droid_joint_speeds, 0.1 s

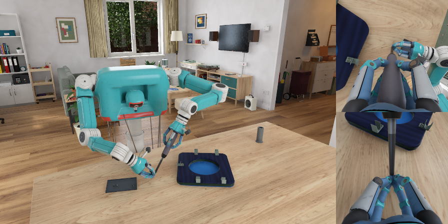R joints 32 5 -22 73 56 -77 67, 469 5 40, -1 70 -72, 77 -45 -45, 0, tips 0 -4 123, 5 0 123, 0 7 124, -7 0 124. L joints 63 52 -65 107 -93 58 28, 453 102 181, 8 -51 -86, 80 -48 36, 22, tips 0 17 122, 18 0 122, 0 -18 122, -17 0 122. Torso joints 476. Base. Camera 1447 -210 703, -91 28 -32, 30 95 -2

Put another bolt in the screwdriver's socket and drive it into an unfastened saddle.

[-0.04, 0.10, 0.05, 0.08, 0.07, -0.07, -0.04, 1.00, 0.000, 0.000, 0.000, 0.000, 0.000, 0.000, 0.000, 0.011, 0.006, -0.011, 0.000, 0.006, 0.00, 0.00, 0.00, 0.00, 0.00, 0.00, 0.00, 0.94, 0.000, 0.000, 0.000, 0.000, 0.000, 0.000, 0.000, 0.000, -0.010, 0.000, 0.000, 0.000, 0.000, 0.000, 0.000, 0.00]
